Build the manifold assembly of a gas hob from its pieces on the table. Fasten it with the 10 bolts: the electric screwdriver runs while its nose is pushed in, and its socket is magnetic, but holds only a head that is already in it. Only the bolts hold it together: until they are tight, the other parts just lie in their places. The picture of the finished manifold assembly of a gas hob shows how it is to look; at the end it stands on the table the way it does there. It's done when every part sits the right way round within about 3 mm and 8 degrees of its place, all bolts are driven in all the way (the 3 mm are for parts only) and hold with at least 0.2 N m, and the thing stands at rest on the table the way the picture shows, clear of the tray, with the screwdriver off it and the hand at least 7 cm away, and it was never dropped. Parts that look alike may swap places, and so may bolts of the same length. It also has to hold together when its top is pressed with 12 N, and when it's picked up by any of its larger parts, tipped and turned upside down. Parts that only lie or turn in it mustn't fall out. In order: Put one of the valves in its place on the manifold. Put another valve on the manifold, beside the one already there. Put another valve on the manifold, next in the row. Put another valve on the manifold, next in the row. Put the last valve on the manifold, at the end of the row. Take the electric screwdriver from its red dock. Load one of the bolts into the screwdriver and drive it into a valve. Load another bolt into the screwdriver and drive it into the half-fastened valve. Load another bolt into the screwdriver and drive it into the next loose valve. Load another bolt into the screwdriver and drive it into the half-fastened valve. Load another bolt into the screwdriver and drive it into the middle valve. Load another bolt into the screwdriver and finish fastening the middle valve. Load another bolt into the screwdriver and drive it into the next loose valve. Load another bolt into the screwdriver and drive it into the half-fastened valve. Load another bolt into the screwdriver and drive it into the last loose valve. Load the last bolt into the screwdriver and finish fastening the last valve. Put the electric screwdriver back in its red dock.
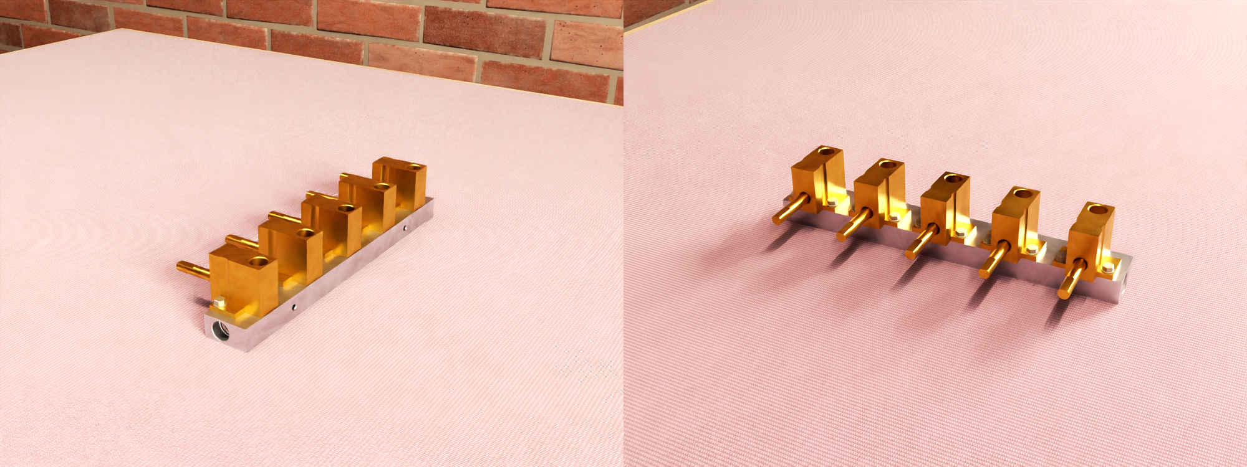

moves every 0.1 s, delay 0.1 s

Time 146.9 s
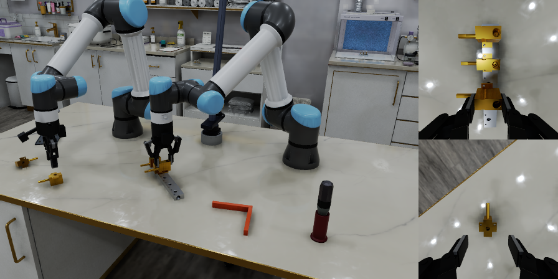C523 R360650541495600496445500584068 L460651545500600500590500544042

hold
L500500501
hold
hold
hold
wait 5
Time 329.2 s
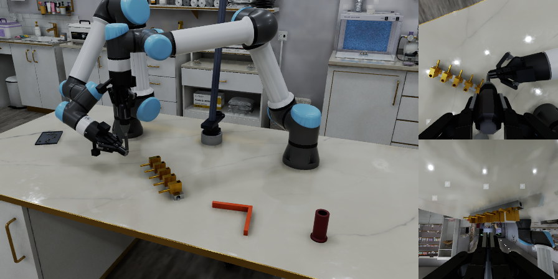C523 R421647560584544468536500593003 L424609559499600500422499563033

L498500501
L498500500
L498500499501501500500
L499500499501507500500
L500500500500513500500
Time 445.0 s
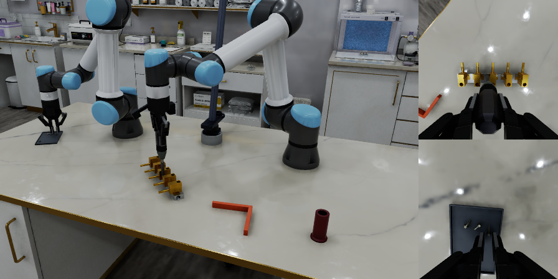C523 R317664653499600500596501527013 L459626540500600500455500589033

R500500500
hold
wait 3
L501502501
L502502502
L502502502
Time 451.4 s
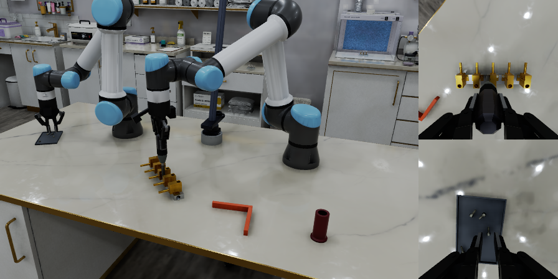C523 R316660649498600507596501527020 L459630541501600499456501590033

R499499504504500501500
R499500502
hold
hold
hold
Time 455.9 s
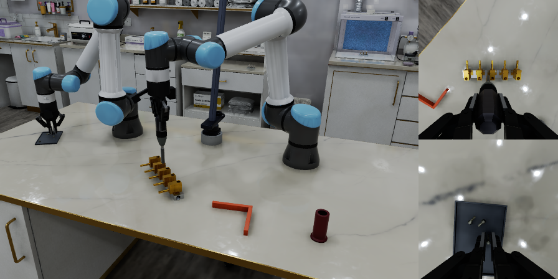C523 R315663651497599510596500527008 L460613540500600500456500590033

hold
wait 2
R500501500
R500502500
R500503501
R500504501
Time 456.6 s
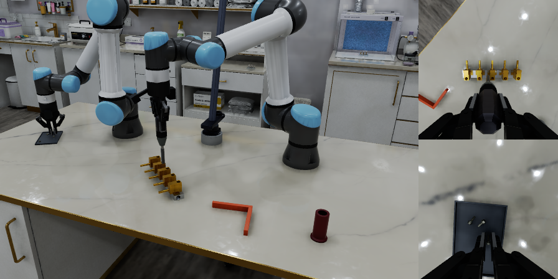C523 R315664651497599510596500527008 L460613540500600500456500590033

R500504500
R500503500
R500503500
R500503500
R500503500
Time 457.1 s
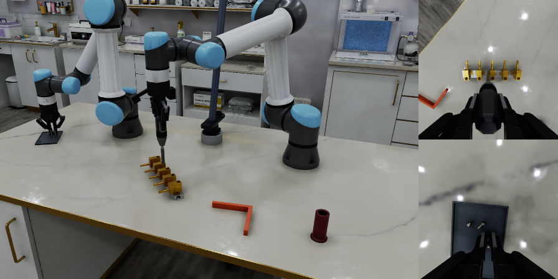C523 R315666651497599510596500527008 L460613540500600500456500590033

R501502500
R501502501
hold
hold
R500503500500500500495
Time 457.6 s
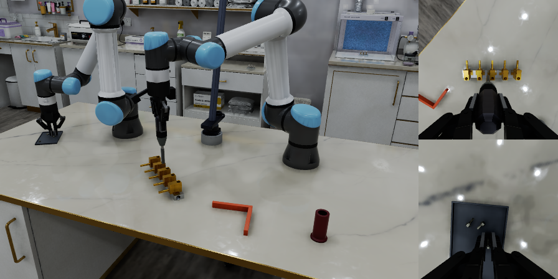C523 R315666651497599510596501527008 L460613540500600500456500590033

hold
R500503500500500500494
hold
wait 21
R500502501
R500499500 L498498500
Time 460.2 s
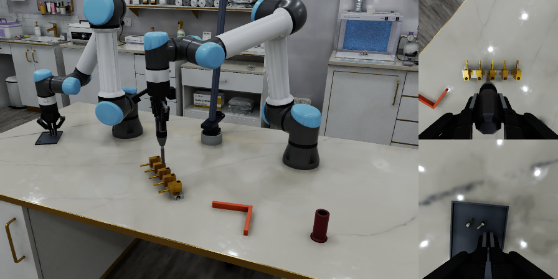C523 R315666651497599510596500527002 L460613540500600500456500590033

R500495500501500500500 L496497500500499500500
R500486499 L494496501500498500500
R499478498 L491494502500497501500
R500470496499499499500 L489493503500497501500
R502466493 L488493503500497500500
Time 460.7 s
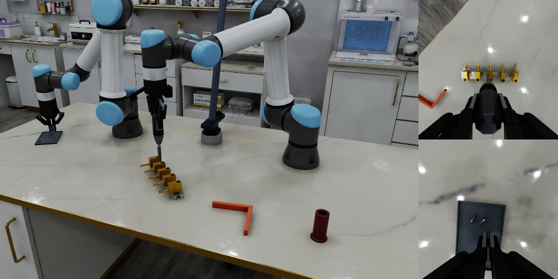C523 R315657650497599510596500528002 L456611541500600500452500588033

R505470486497497498500 L486493503500496500500
R508480478495494496500 L486492504500496500500
R511490468492491494500 L486492505500496500500
R513497461490489493500 L485493506500496500500
R517501459489489493500 L486494507500497500500
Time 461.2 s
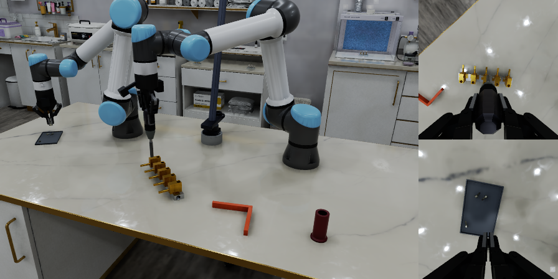C523 R320648636503600500592497540002 L448607544501600500446500584033

R522502459489488492500 L487492506500497501500
R525502458489488492500 L487492505500496501500
R526502457488489491500 L487493506500496500500
R527500459488489491500 L487493506500496500500
R528499461488489491500 L486493506500496500500
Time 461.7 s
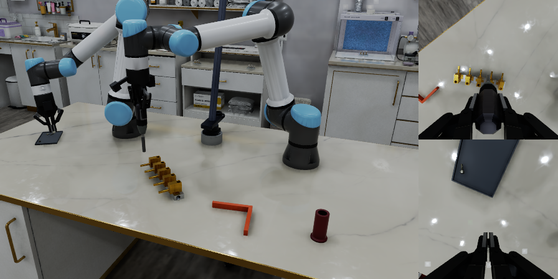C523 R334649614520597483580494560002 L441604547500600500440500580033

R530497462489490491500 L486494506501496500500
R533495463489490490500 L486494507501496500500
R535494465489490490500 L487494507500496501500
R537495467489491490500 L488493508500496501500
R538497468489491490500 L488493508500496500500
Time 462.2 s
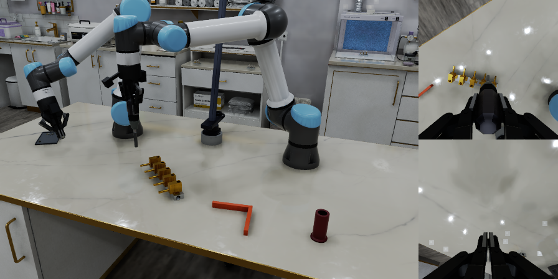C523 R352646594539587471566495575002 L433601551500600500434500575033

R539498468490491489500 L488494509500497500500
R540500470490492489500 L488494510500497500500
R540501471490492489500 L488494509500496500500
R540503472490493488500 L489495509500496500500
R540504474490493488500 L490495509500496500500
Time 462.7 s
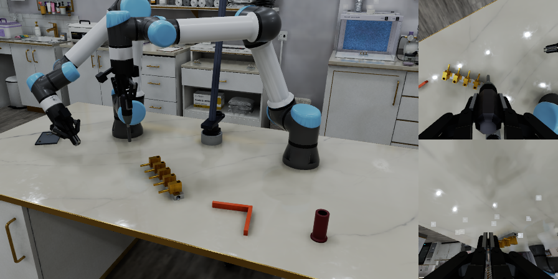C523 R374646578560572466553497585002 L427598556500600500429500570033

R543504477491494488500 L491497507
R545503479492494488500 L493500505500498500500
R547502481492494487500 L495502503
R546502483492495487500 L498504501
R547501484493496487500 L500505500
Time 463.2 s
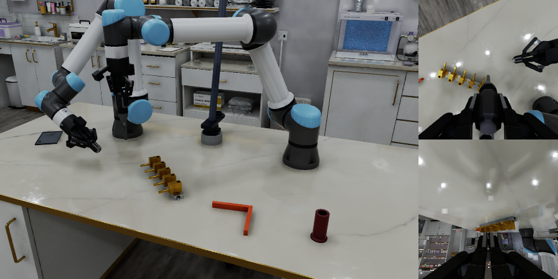C523 R398648566578552465541499591002 L423599558500600500427500568033

R548498485493497487500 L500504500
R543498488494497489500 L499503500
R536500491496498490500 L499503500
R527501494497499492500 L500502500
R517500497498500495500 L500501500
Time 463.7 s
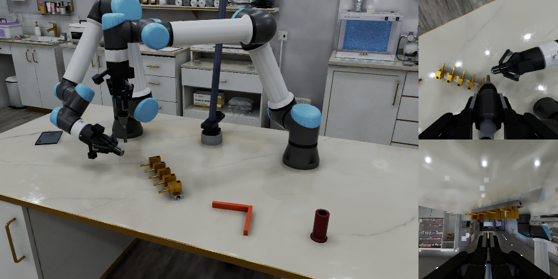C523 R419647560588534466536500593002 L423601558500600500427500568033

R509500498499500497500
hold
hold
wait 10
L500500500
L500502500500499500500
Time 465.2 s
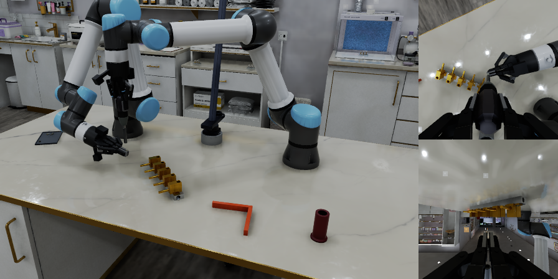C523 R422647560589531466536500593002 L423601558500600500427500568033

L501506500
L501509500500498500500
L501510501500498500500
L501509502500498500500
L500507501
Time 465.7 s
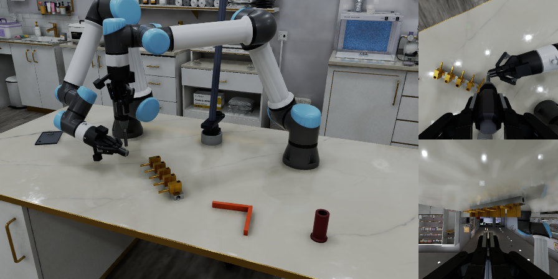C523 R422647560589531466536500593002 L424606559500600500425500566033

L500505500
L501504500
L501502500
L500501499
L499501498
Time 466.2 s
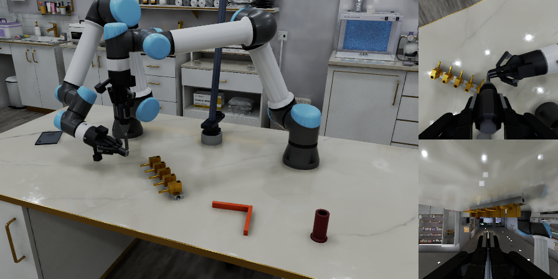C523 R422648560589531466536500593002 L424608559500600500424500565033

hold
L501500500
L501500501
L501500502
hold
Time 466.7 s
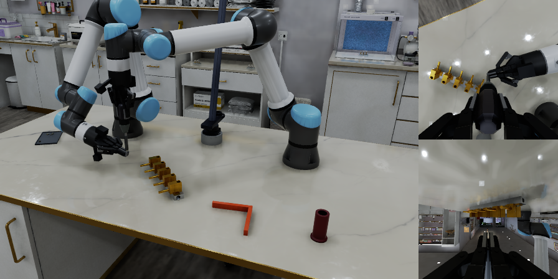C523 R422648560589531466536500593002 L424608559500600500424500565033

L499500502
L498500501
L499500500
R500499500 L500500499501503501500
L501500499501510501500
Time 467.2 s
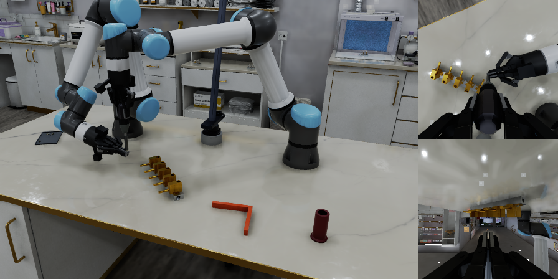C523 R422648560589531466536500593002 L424608559500600499425501566033

L500500499500515500500
L500500500500517500500
L500499500500510500500
L501499500500499500500
L500499500500492500500
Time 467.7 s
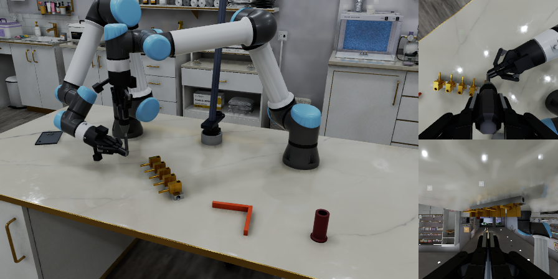C523 R422647560589531466536500593002 L424609559500600500440500580033

L500499500500489499500
L500499500500488499500
L500499500500489500500
L500499500500493500500
L500500500500500500500
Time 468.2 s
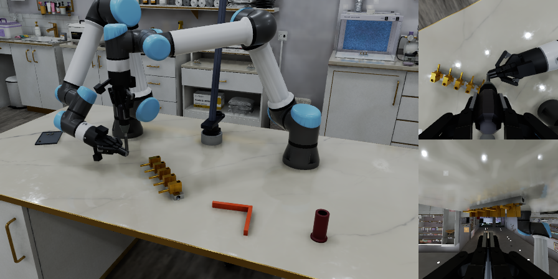C523 R422647560589531466536500593002 L424609559500600500425500567033

L500500500500503500500
hold
hold
hold
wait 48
R500500500500500500514
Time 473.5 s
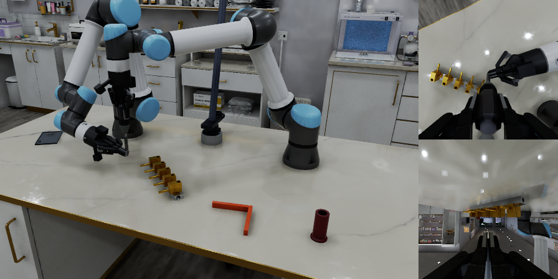C523 R422647560589531466536500593002 L424609559500600500427500568033

R500500500500500500511
hold
hold
R498499500
R495498501
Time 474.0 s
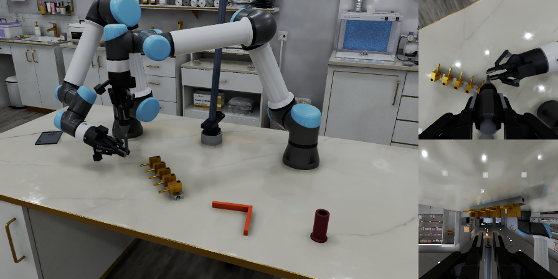C523 R421647560589531466536500593017 L424609559500600500427500568033

R489496503499500501500
R483495505497499502500 L500498500
R477495507495499504500 L500497500
R473496508493498507500 L500494500
R471497508491497510500 L501493500
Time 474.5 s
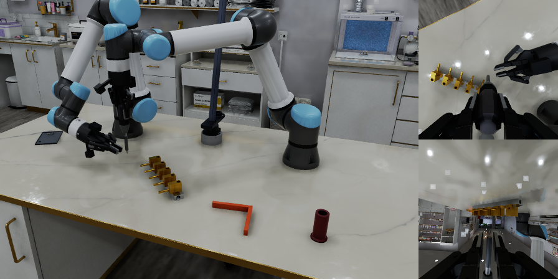C523 R411645563587534464535509593017 L424608559500600500427500568033

R470499506490496512500 L502493498500501500500
R468500507489496513500 L505494494500502500500
R467500508489496514500 L508496490500503500500
R466500510489495515500 L512499488500504500500
R466500511490495515500 L517501487500505500500
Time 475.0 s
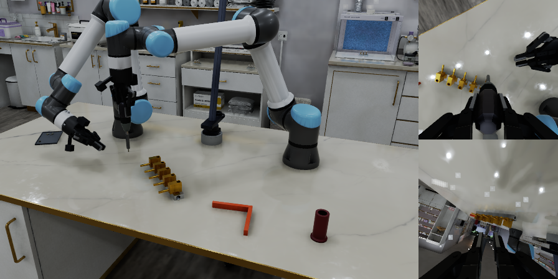C523 R394645568580547462523535591017 L427606555500600500430500571033

R466499512491495516500 L519501487500505500500
R466497514491495516500 L519501486500505500500
R466497516492494516500 L518502487500505499500
R466498518493494516500 L518501488500505499500
R466499520493494517500 L518501488500505500500
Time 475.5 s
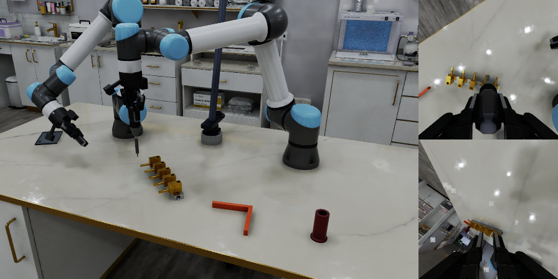C523 R375643576567562459502554584017 L437608548500600501437500578033

R466498522494493517500 L518502488500505500500
R465498524495492517500 L519504488499505500500
R464498525496492517500 L519504489499505500500
R464499526497492517505 L519503491500505499500
R465502528499492517500 L519503491500505499500
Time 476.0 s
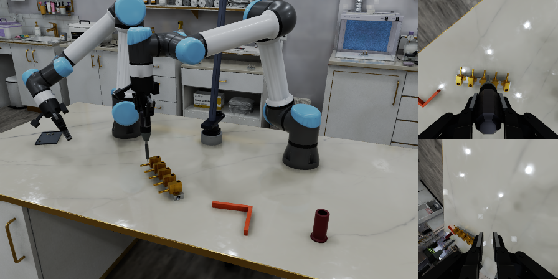C523 R356643589552576460473558577023 L448610542500600500445500584033

R463505531500492517500 L521504492500506500500
R463507531500492517500 L522504492500505500500
R462508533501491517500 L521505492500505500500
R465507535503491516500 L518506493500504499500
R467506539505491515503 L514507495500503499500
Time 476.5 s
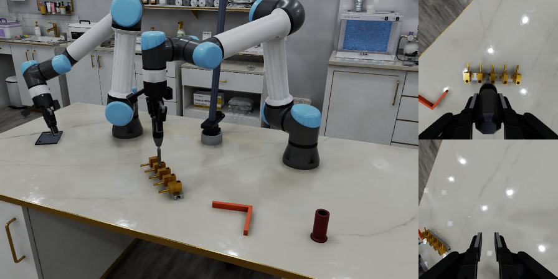C523 R336646607532589467446546570022 L459613537500600501453499588033

R469506542505491515500 L509508497500503500500
R471505544506491514500 L505510498
R474504545507491513500 L502511499
R476503546508492512504 L500510499
R477502547509492511500 L500508499
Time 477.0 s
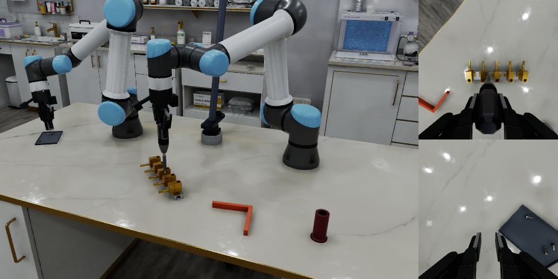C523 R321648631514597480426524563028 L461619536500600501456499590033

R480501546510492510500 L500506500
R484501547511492509500 L499505501
R488504542510493507503 L499505501
R492510534508495506500 L500505500
R495516524506496504500 L501505500
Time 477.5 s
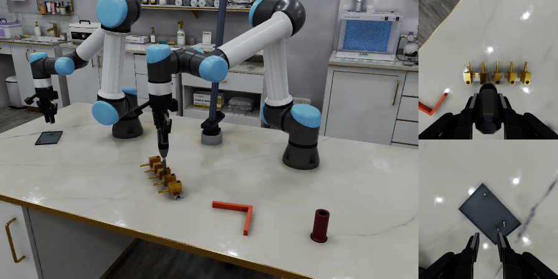C523 R313650654502600496416504555032 L461623536500600501456499590033

R497520514504498502500 L500504500
R498519506 L500503500
R500515501 L501502500
R500509500
hold
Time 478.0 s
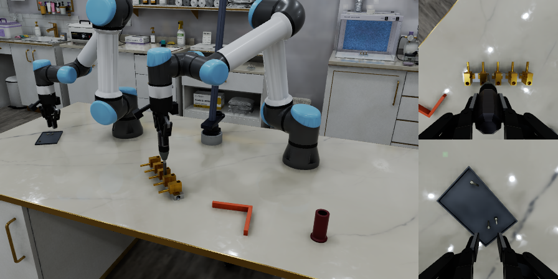C523 R312659658500600499415501553032 L462625536500600501456499590033

hold
hold
hold
hold
hold
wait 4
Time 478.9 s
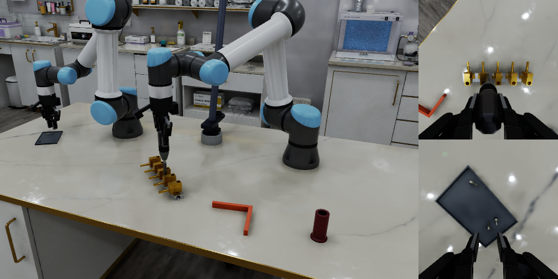C523 R312659658500600500415500553032 L462625536500600501456499590033

hold
hold
hold
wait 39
R500500500500499500497
R500501500 L500500500
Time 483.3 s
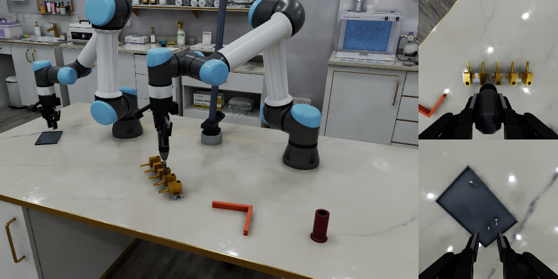C523 R312659658500600500415500553032 L462625536500600501456499590033

R500503500500499500491 L500500499
R500505501501498500500 L500501498
R500507501501497500493 L501501498
R501507500500497500500 L501502499
R501506500500498500496 L500502499
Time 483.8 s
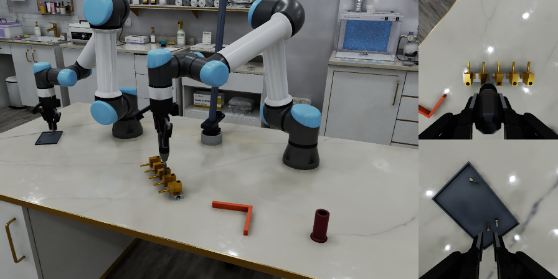C523 R312662658500600500413500549017 L462626536500600501456499590033

R500505500500498500500
R499504500 L500500500
hold
hold
hold
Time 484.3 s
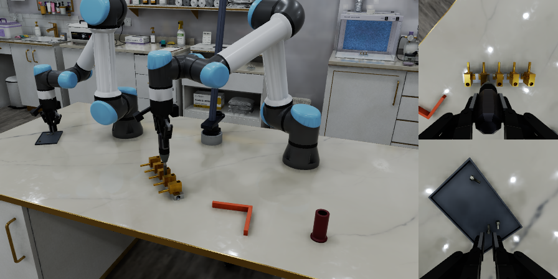C523 R312663658500600500412500548013 L462627536500600501456499590033

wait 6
R500501501 L500501500
R500502501 L500502500
R499503500 L500503500
R499504500 L500504500
R500504500 L500504500
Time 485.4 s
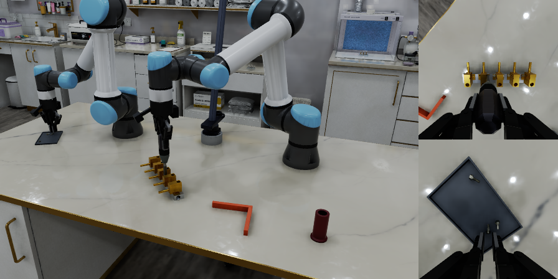C523 R312664658500600500412500548013 L462628536500600501456499590033

R500504500 L500503500
R500503500 L500504500
R500503500
hold
R500502500 L500503500
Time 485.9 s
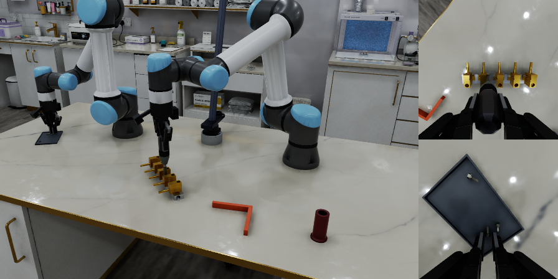C523 R312666658500600500412500548013 L462629535500600501456499590033

L500504500
hold
R500500500500500500486
hold
hold
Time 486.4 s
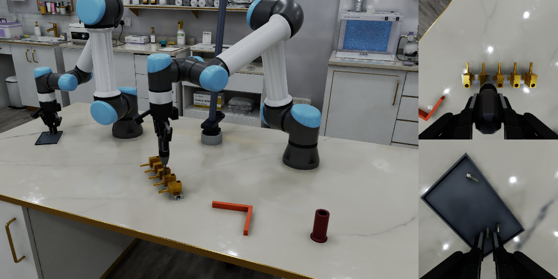C523 R312666658500600500412500548008 L462629535500600501456499590033

L501503500
hold
L500503500499500500500
L500503501
L501504500
